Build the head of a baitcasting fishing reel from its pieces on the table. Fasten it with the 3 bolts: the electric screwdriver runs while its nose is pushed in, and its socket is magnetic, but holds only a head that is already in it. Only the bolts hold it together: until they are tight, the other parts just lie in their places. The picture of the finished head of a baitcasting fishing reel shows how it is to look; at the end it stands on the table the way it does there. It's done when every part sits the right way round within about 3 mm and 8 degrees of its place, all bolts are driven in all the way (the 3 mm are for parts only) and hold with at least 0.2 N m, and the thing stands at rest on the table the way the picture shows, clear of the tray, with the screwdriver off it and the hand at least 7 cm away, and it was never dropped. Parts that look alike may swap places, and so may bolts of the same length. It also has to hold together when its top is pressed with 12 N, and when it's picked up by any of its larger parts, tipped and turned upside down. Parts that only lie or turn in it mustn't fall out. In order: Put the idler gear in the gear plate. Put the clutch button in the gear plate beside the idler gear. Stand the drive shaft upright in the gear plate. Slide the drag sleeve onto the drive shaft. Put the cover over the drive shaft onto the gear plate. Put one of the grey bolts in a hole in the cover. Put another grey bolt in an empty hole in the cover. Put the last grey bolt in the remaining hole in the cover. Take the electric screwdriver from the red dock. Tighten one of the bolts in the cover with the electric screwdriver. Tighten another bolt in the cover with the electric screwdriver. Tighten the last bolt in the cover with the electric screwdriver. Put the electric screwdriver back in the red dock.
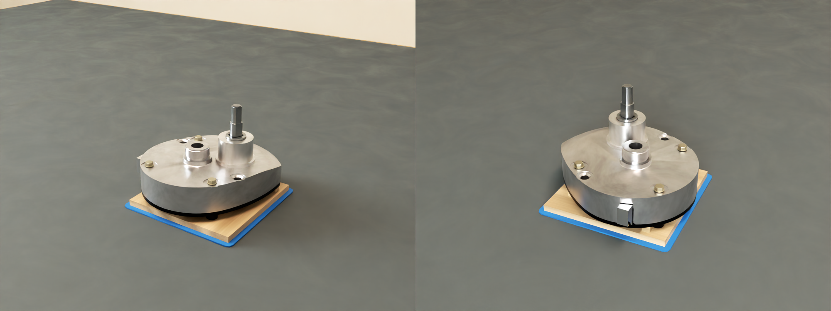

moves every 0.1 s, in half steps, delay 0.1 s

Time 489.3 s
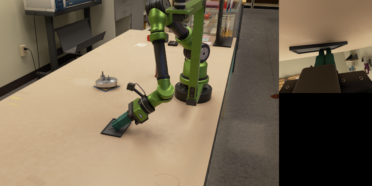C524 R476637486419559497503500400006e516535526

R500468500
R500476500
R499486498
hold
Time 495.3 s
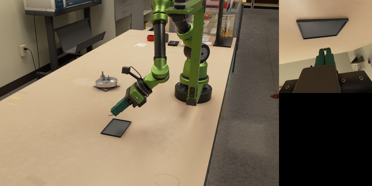C524 R475624492428569497496492400006e522523542

R493468567479524468500
R494474571480526470500
R494480571480526473500
R495484573481528474500
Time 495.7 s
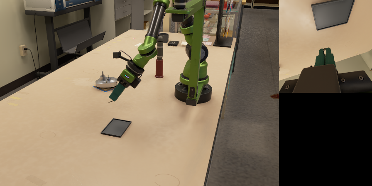C524 R474617505443582496479481404006e533515558

R494484575482532476500
R494488575483532478500
R494492578483534478500
R495496580484534479500
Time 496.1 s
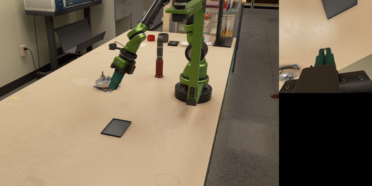C524 R472613524459591494451473417006e542512566

R495498580485534481500
R496500582486536483500e503502534
R496502582489536483500
R496504582489536483500
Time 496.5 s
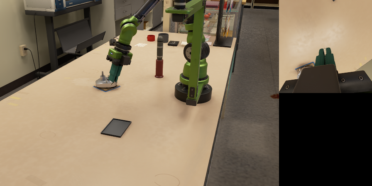C524 R471613541471595492427473437006e544512572

R498506580489536483500
R498508580489536483500
R499510579490536485500
R500510581490536485500
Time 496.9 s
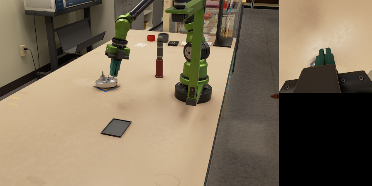C524 R470614559481598490410479462006e543513580

R500510581492536484500
R499512579493536483500
R500514577493536483500
R501518567493530486500
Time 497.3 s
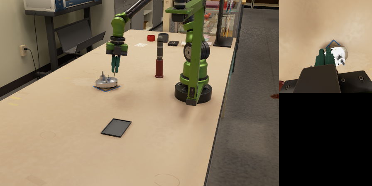C524 R470616577490599487401489489006e541516589

R502524554494524487500
R502526539496518491500
R501526523498512494500
R500522512499506496500
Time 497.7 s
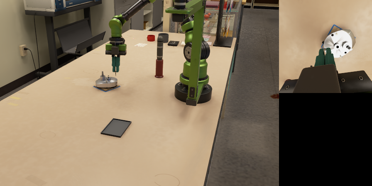C524 R471620589497599484400498508006e537521596

R499516506
R498508501
hold
hold
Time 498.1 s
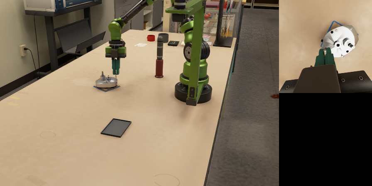C524 R471625591499599483401501512006e535523598

hold
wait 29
R500504500
R500508500
hold
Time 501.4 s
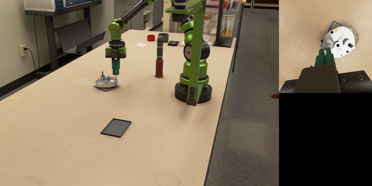C524 R471625591499599483401501512006e535523598

R500504500
R500504500
hold
R502502499
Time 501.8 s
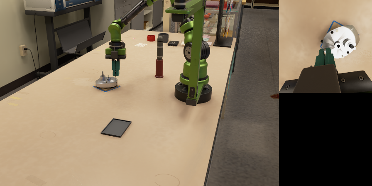C524 R471626591499599483401501512006e534524599

R501502497
hold
R499502496
hold
R499500496497500499500
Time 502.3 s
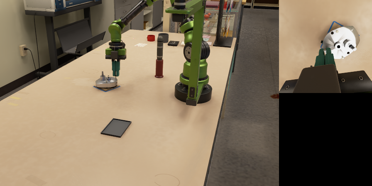C524 R471627591498599484401500512006e534524598

R500500500486500500500
R501500504475500502500
R500502507469500504500
R500502507467502505500
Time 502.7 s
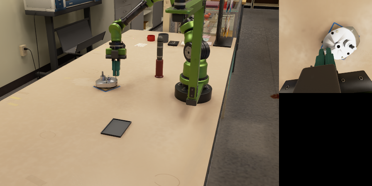C524 R471627591498597474401501512006e535526603

R500502507470502505500
R499502506473500503500
R501504504481500503500
R499504503489500502500
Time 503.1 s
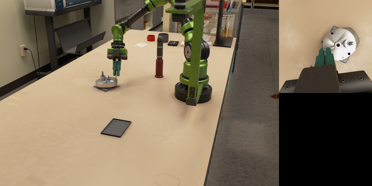C524 R471627592495588453401501512006e538533614

R499502503496500501500
hold
hold
hold
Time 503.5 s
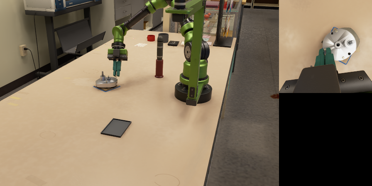C524 R471628593495585448401501512006e538535616

hold
hold
hold
R500502500
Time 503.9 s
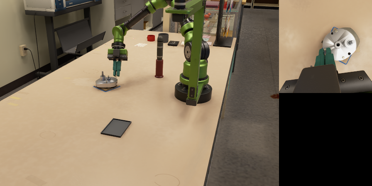C524 R471628593495585448401501512006e538535616

R500504500
R500508500
R500510500500500500510
hold
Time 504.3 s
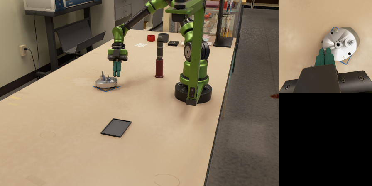C524 R471629593495585448401501512006e538536616

R500502500
hold
hold
R500494500
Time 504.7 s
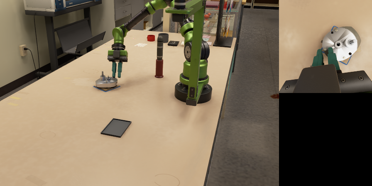C524 R471629593495585448401501512016e538536617

R500484500500500500509
R500468500
R502456499500500500505
R502458499
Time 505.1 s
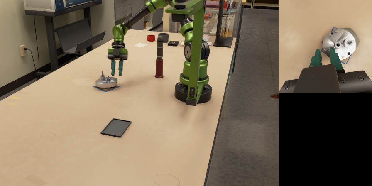C524 R471626593495585448401501512025e539534615

R500468500
R500484500
hold
hold
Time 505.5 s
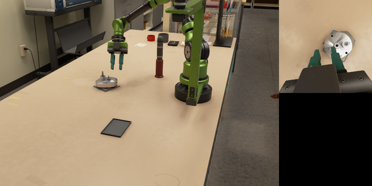C524 R471619593494585448401501512030e541531613

hold
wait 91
R500494500
R499484503501502497500
R499468506501504497500
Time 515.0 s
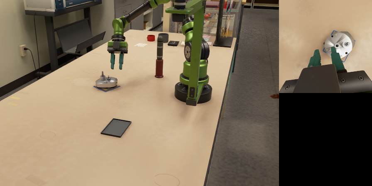C524 R471618593495585448401501512030e541531613

R501452509501506494500
R502434513502508492506e505470463
R503418515502512489500
R505410518503514486509
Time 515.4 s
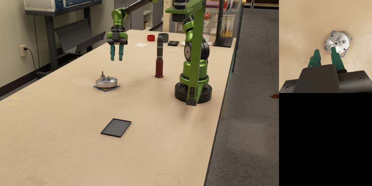C524 R471605595496586450402506518030e542526607

R505410523502518482500
R506414527503522479503
R509418532506524477500
R514426536508526476504
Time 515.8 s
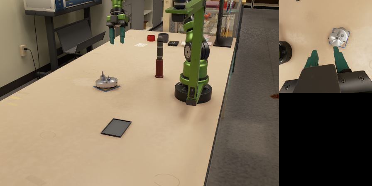C524 R473586601501588452407518533042e544521601

R517434541509530473500
R521444543510534472504
R527454545514536470500
R536464544515536469500
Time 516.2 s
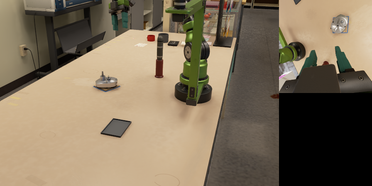C524 R477571610508591458423532556050e542521598

R543476544515536469500
R549486542516538470500
R553496537517538472500
R560504533517538472500
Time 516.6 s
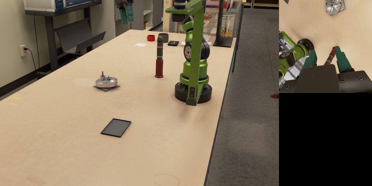C524 R487566619518592466451539578050e541520597

R566512528519538474500
R569516522521536474500
R570520516522536476500
R573524512522536479500
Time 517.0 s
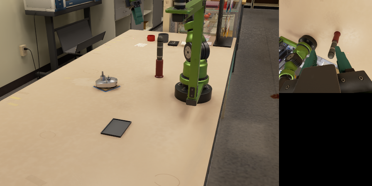C524 R502569625528592473484532593050e546517592

R572526508522534479500
R570528502522534479500
R568532498521532481500
R562534496521530484500
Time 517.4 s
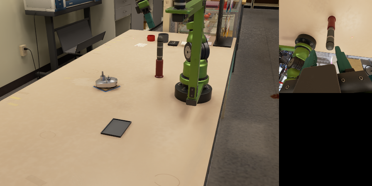C524 R518575626536591480514516598050e551513584

R552530495517526486500
R540526495513518491500
R525520498510512493500
R513512498507508496500
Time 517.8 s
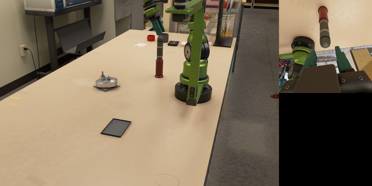C524 R528582625540590485532502595050e554511577

hold
hold
R500500500
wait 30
R500504500
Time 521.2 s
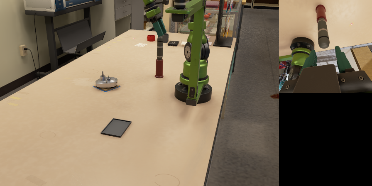C524 R529583625541590486534500594050e555510576

R500512500
R500526500
R501542502
R501552502
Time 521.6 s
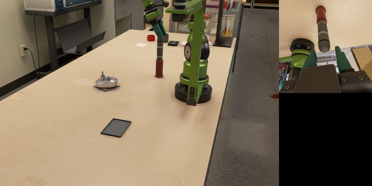C524 R529587625541590486534500594050e554511577

R500556500
R500554500
R500550500
R497540499
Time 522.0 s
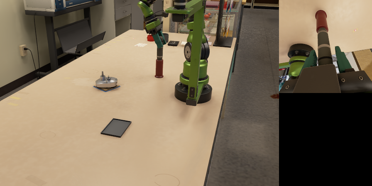C524 R530599625541590485534500594050e553512582

R499528498
R500518500
R501512502
R500508500
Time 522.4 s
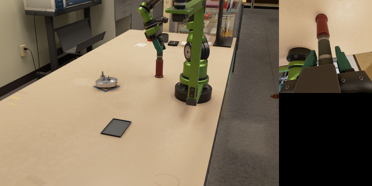C524 R529605625541590485534500594050e551513585

hold
hold
R500498500498498501492
hold
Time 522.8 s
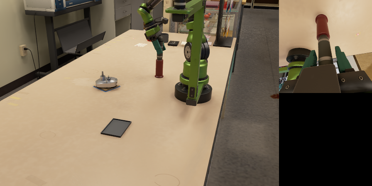C524 R529606625541590485534500594050e551513586

R500500500500500500500
R500500500502502499492
R500500500500500500500
R500500500500500500492
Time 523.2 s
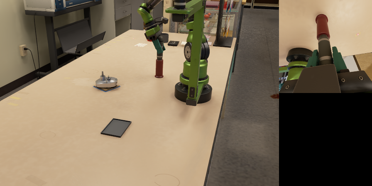C524 R529606625541590485534500594037e551513585

hold
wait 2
R500496500
R500488500
R500470500
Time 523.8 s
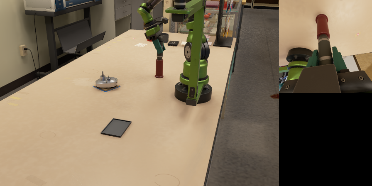C524 R529605625541590485534500594037e551513585

R498450501
R499432503
R501422502
R500420500
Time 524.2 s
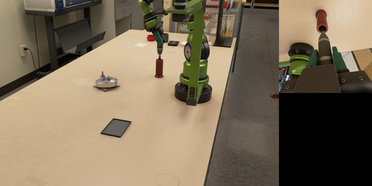C524 R529593625541590485534500594037e553512581

R498424501
R498442501
R500464500
R500482500
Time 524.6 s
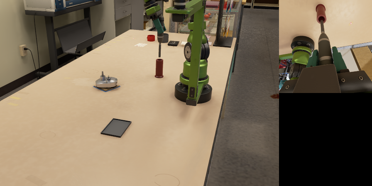C524 R529579625541590485534500594037e555510576

hold
hold
hold
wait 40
R491500494500502500500
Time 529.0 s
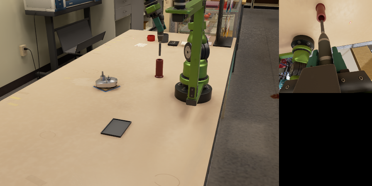C524 R529578625541590485534500594037e555510575

R478502485500506500500
R463502476500510500500
R448504467501514502500
R431506457501518502500
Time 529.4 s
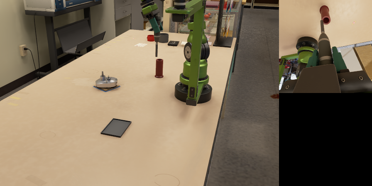C524 R523578621540590483539500592037e554511576

R420506447499522503500
R414506442498524501500
R413508440500524500500
R415508439501526502500
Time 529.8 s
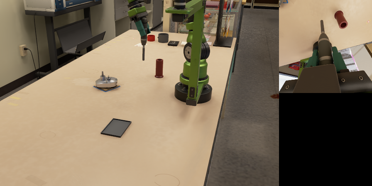C524 R505580609536590477554500584037e549512580

R414506442499526503500
R413506440498524501500
R415508439497524499500
R415510439500524500500
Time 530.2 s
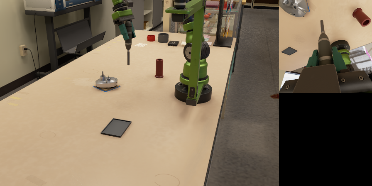C524 R486582596531590470569500573037e540515584

R416510440500524500500
R425512444497522499500
R434516450497520499500e460524512
R447522463498516501500
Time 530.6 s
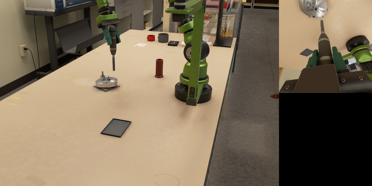C524 R469585583527590465580500560037e529520586

R462528475500510500500
R478530485500506500500
R492530495
R497522499
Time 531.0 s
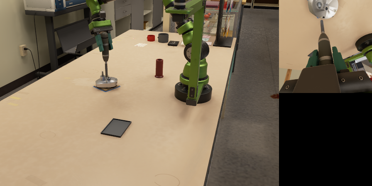C524 R462592578525589463584500554037e523524588

R498512501
hold
R501500502
hold
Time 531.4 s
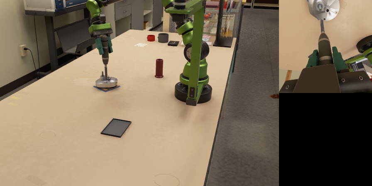C524 R462594578524589463584500554037e522525588

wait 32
R500500500
R500504500
R498506501
R498506501
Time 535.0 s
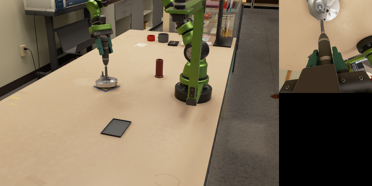C524 R462595578524589463584500554037e522525588

R500504500
R500504500
R498504501
hold
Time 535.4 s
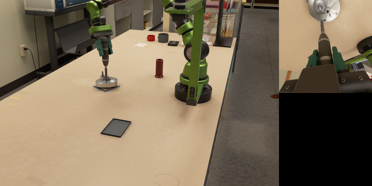C524 R461596578524589463584500554037e522525589

R499506498
R502508499
hold
R501508502500500500500
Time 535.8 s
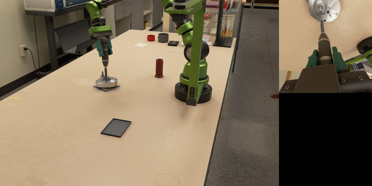C524 R461596578524590463584500554037e522525589

hold
R502510499
R501510497
R501512497
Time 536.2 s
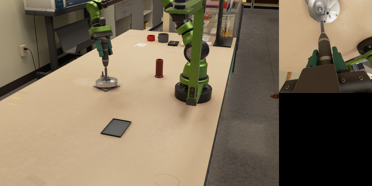C524 R461597578525590464584499554037e522525589

R502514499
hold
R502510499
hold
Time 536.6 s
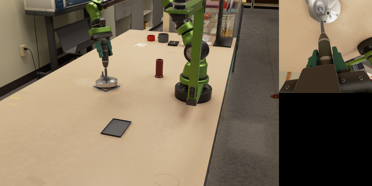C524 R461598578524590463584499554037e521526589

hold
hold
hold
R502510499
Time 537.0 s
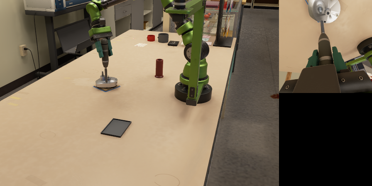C524 R461598578524590463584499554037e521526589

hold
hold
hold
hold
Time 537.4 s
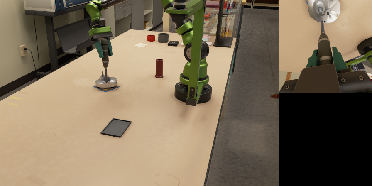C524 R461598578524590463584499554037e521526589

hold
R502510499
hold
hold
